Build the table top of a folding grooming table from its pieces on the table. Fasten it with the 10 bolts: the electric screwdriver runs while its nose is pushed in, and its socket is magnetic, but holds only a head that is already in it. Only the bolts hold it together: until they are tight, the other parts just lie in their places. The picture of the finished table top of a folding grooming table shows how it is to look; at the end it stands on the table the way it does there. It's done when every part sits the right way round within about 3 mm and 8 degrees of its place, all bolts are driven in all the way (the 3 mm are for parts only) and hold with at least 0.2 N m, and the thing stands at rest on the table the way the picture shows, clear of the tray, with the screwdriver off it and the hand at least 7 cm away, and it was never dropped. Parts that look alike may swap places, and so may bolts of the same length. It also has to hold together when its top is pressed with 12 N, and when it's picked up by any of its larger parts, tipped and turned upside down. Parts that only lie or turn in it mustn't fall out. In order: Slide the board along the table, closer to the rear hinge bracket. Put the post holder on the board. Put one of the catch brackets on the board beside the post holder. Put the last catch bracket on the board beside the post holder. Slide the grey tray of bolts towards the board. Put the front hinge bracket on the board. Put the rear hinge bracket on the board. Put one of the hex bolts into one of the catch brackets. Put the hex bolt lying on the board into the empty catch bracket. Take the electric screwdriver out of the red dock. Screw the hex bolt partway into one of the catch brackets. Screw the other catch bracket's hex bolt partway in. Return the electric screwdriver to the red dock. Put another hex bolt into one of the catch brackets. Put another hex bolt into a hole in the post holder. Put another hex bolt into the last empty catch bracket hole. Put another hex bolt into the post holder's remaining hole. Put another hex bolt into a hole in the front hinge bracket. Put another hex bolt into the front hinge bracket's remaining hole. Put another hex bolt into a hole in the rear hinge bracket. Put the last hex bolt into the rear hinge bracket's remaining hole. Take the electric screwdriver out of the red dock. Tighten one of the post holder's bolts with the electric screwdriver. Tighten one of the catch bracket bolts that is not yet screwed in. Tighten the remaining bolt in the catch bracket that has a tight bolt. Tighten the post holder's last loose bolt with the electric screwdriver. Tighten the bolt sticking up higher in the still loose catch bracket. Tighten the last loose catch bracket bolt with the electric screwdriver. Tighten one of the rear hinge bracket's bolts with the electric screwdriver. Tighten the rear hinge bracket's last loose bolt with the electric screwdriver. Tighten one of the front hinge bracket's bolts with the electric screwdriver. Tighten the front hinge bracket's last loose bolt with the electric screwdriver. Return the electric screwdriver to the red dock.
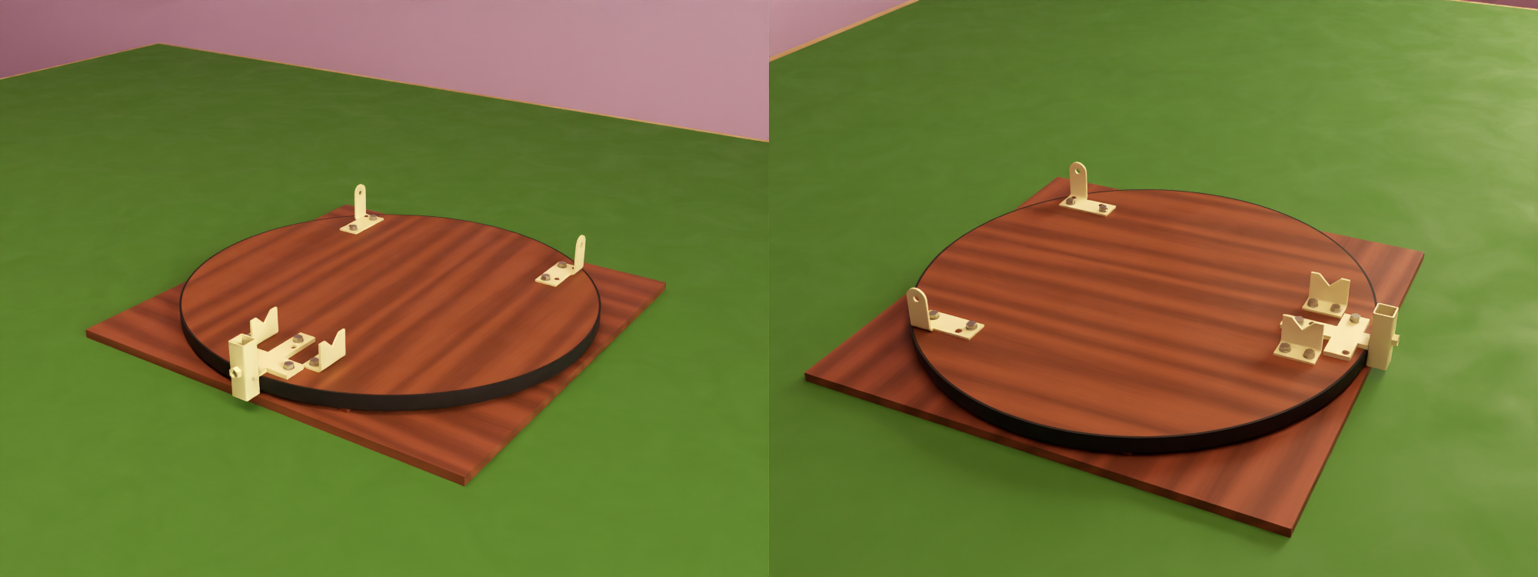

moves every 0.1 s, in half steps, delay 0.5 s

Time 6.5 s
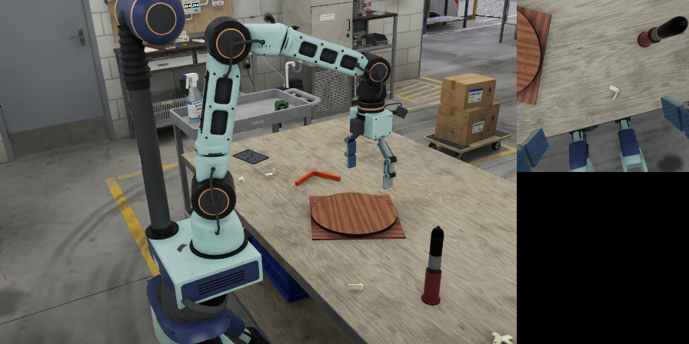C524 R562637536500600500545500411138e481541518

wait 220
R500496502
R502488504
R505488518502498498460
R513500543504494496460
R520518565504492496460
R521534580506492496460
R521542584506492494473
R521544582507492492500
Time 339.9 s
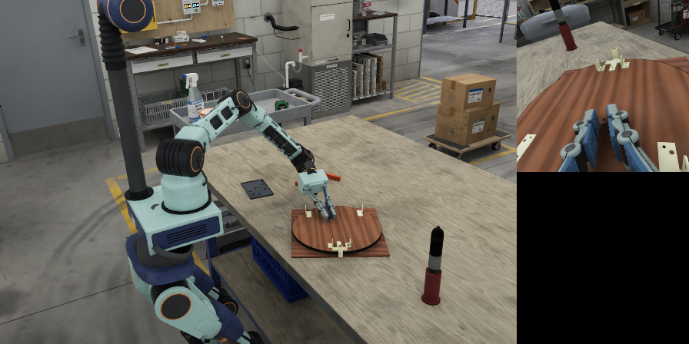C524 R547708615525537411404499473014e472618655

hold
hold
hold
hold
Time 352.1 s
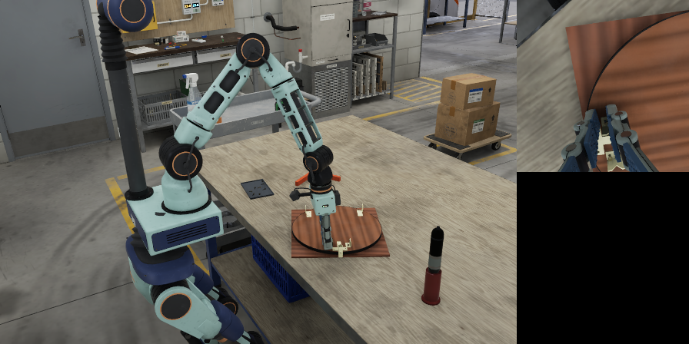C524 R541707572509600501492500600013e493562591

R532460474492472501540
R553458459488458501534
R562460448486450503500
R568464446486446505500
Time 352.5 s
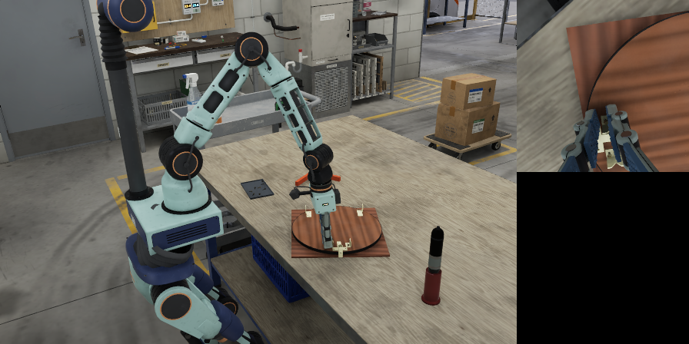C524 R541705572509600501492499600013e492561592

R570464444486446505500
R568464446486446505500
R568464448486446507500
R568466446486446507500
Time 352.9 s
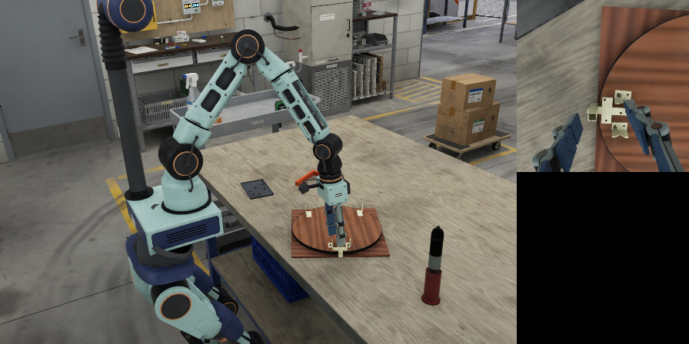C524 R549696565508600497470506595065e490560592

R568466446486446507500
R568464444485446509500
R568464444485448511500
R570466444485448511500
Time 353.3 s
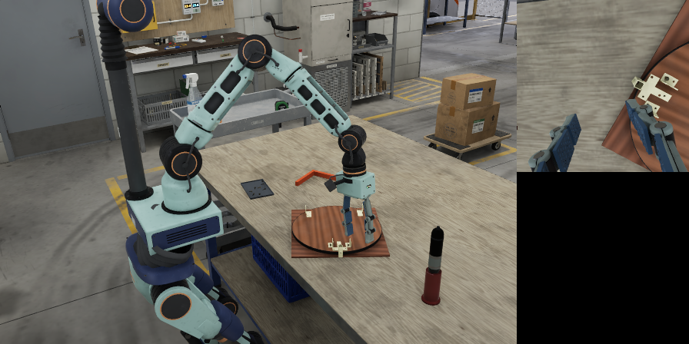C524 R563688554506599489434512574064e495563589

R568466446485446511500
R566464448487448513500
R563466450487452513500
R551474457489462509500
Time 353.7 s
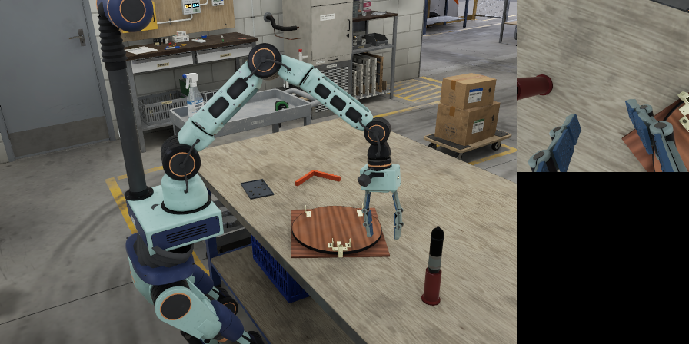C524 R578681542505598480409512540064e501568584

R534482472494474506500
R517490485496484504500
R506498496
hold
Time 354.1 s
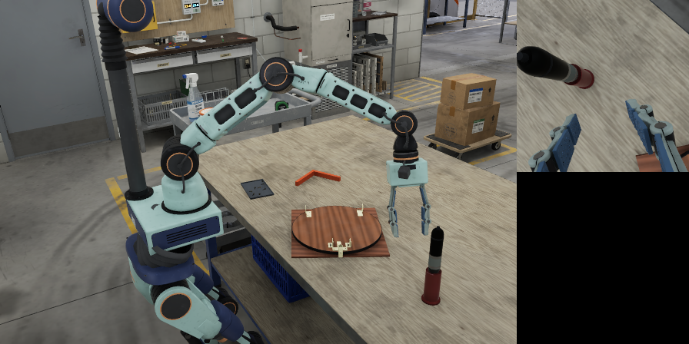C524 R592673530504596473400504501064e509576577

hold
hold
hold
hold
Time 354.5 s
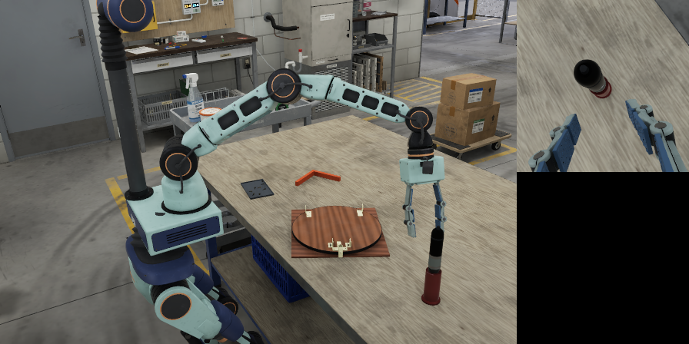C524 R598670525504595469401499483064e513583572

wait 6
R502500498
R503502492
R503508484
R504512474
R506516464
R507518460
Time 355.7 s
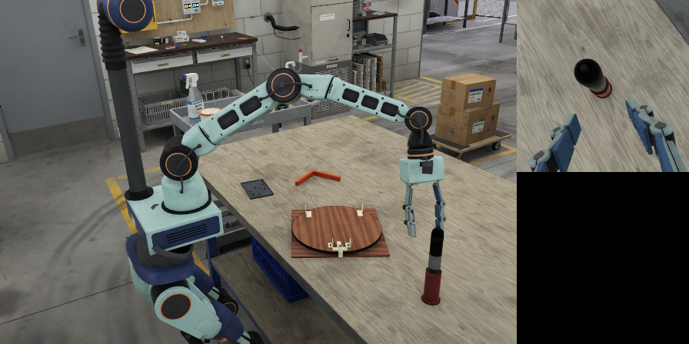C524 R598670525505595469401499483064e513583572

R507518460
R506512466
R506506472
R503504482
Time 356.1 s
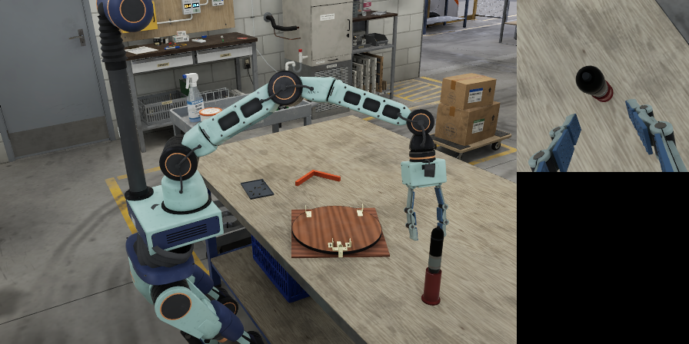C524 R599671522504595469401499483064e514584570

R501502490
hold
hold
hold
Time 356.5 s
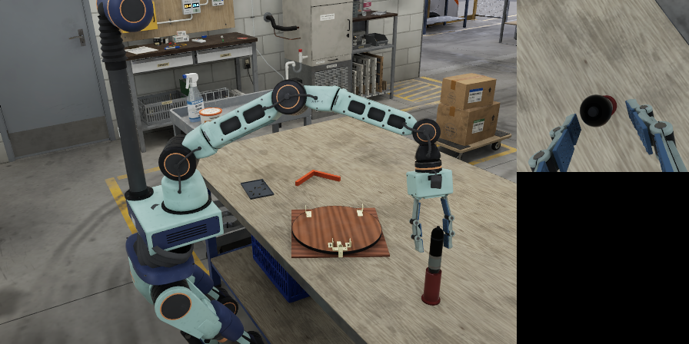C524 R600674514504595469401499483064e517589565

R500500500500500500460
R500500500500500500460
R500500500500500500460
R500500500500500500467
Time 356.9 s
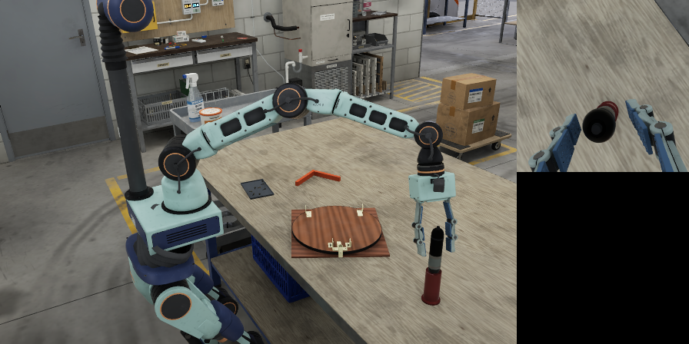C524 R600675511505595469401499483064e517590563

hold
hold
hold
hold
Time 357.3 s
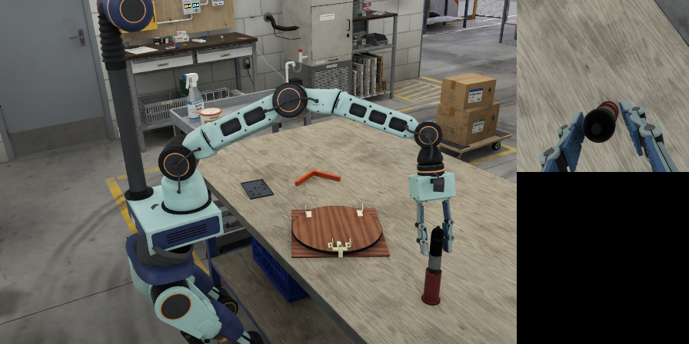C524 R601675511505595469401499483041e517590563

hold
hold
hold
hold
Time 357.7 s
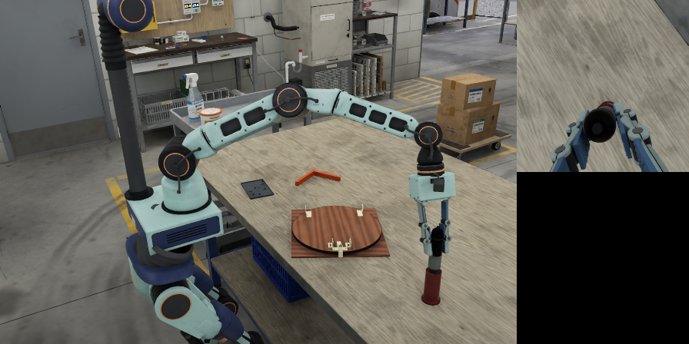C524 R601675511505595469401499483030e517590563

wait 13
R500498500
R500488500
R500472500
R500450498
R502434498
R502424500
R500422502
R500422500
R496428504
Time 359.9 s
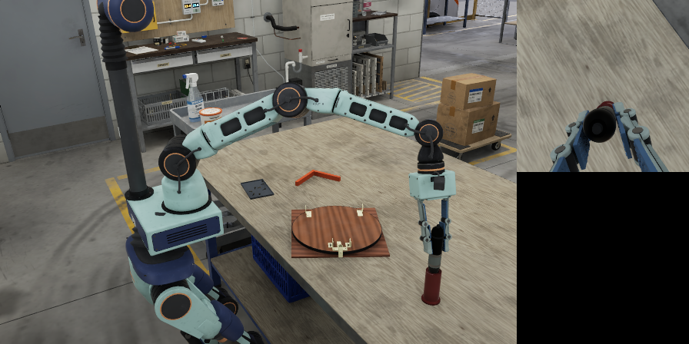C524 R601673511504595469401499483030e517590563

R483448519
R469468538500498500500
R454492559
R443512570500498500500
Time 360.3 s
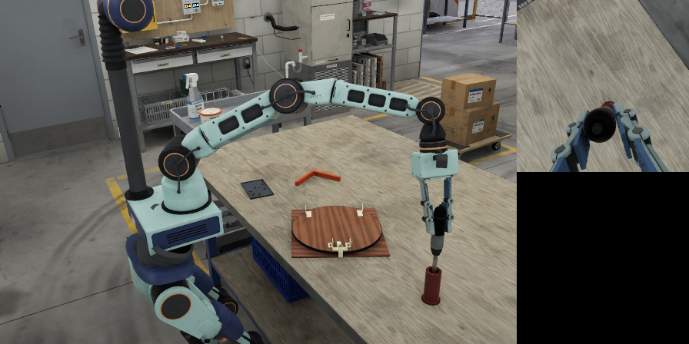C524 R601658511505595469401499483030e515587562

R439520574
R437518574500498502500
R439520572500496502500
R439520576
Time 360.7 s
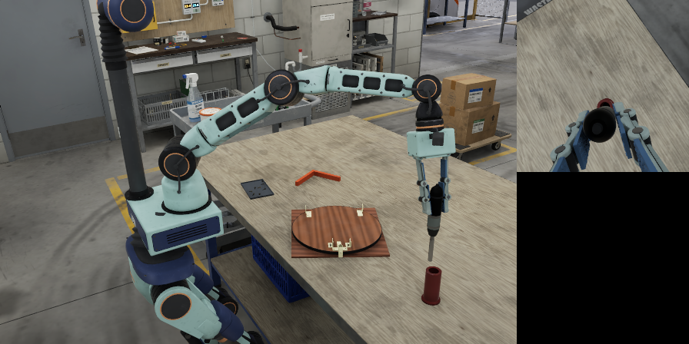C524 R597646515505595469402500483030e511579565

R439518576502498502500
R441518574502498502500
R439520576500498502500
R439518576500498502500
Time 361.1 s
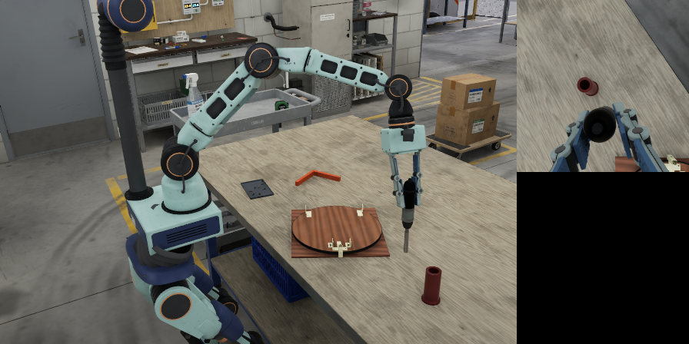C524 R585650530506595469402500481030e498564577

R441518576500496502500
R441518572
R443518570502498502500
R450514561
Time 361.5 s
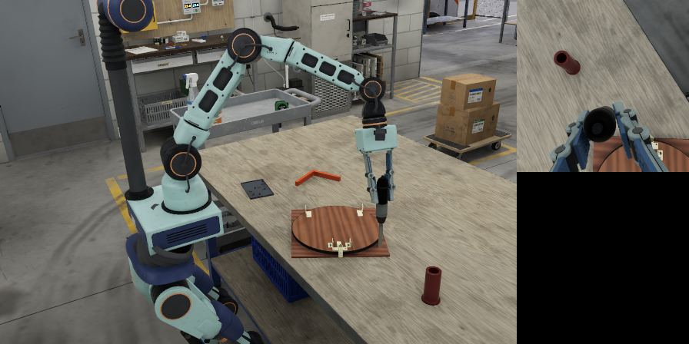C524 R572655546507595469402500479030e487556585

R465510544
R478506527500498500500
R491502511
hold
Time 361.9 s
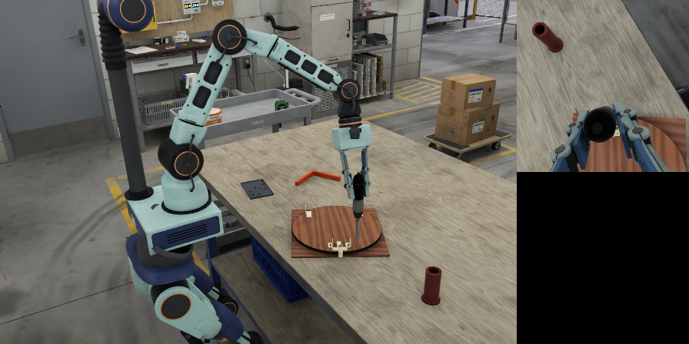C524 R559659563507595468403500476030e476551590

hold
hold
hold
hold
